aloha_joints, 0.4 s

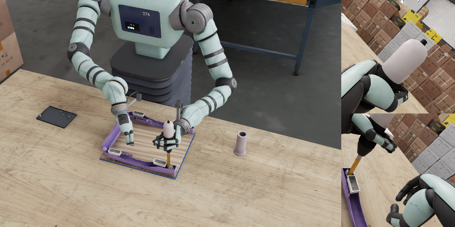R joints 77 4 -59 58 56 -59 55, 576 180 131, 5 18 -98, 83 54 14, 2, tips 15 29 91, 15 51 92, 5 36 62. L joints 13 33 -7 101 1 -15 132, 593 285 184, 71 -70 2, -70 -71 4, 0, tips 13 -32 102, 17 -37 103, 3 -36 101. Torso joints 240. Base. Camera 1477 688 1132, -71 -28 -64, -37 93 1
[0.236, 0.585, -0.118, 1.759, 0.026, -0.270, 2.310, 0.00, 0.013, -0.032, 0.102, 0.017, -0.037, 0.103, 0.003, -0.036, 0.101, 1.346, 0.067, -1.025, 1.012, 0.978, -1.032, 0.965, 0.02, 0.015, 0.029, 0.091, 0.015, 0.051, 0.092, 0.005, 0.036, 0.062, 0.240, 0.000, 0.000, 0.000]

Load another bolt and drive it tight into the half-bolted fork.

[0.238, 0.580, -0.122, 1.749, 0.022, -0.267, 2.305, 0.00, 0.021, -0.049, 0.095, 0.015, -0.016, 0.089, 0.004, -0.035, 0.101, 1.346, 0.066, -1.025, 1.011, 0.978, -1.031, 0.964, 0.03, 0.015, 0.029, 0.091, 0.015, 0.051, 0.092, 0.005, 0.037, 0.062, 0.240, 0.000, 0.000, 0.000]
